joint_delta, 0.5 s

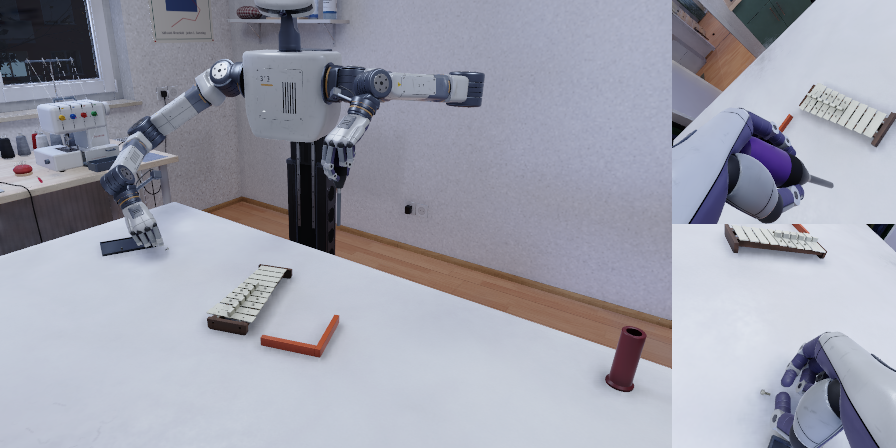R joints 32 51 -50 88 93 -55 -32, 493 -221 21, -25 19 -95, 63 78 -1, 0, tips 17 36 106, 19 58 108, 6 43 74, -10 40 66, -22 39 59. L joints 103 85 -96 124 81 -60 22, 473 328 296, -1 1 -100, -94 34 1, 27, tips 15 -23 124, 24 -65 125, 6 -65 125, -10 -44 56, -22 -42 51. Torso joints 715. Base. Camera 1510 714 617, -87 -33 -38, -36 93 1

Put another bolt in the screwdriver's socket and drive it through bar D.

R500490499483505495479501t500501500i500499500m500500500r500499500l500500500 L501500501500501498500485t502465487i498515495m499514495r500500500l500500501 B500500500
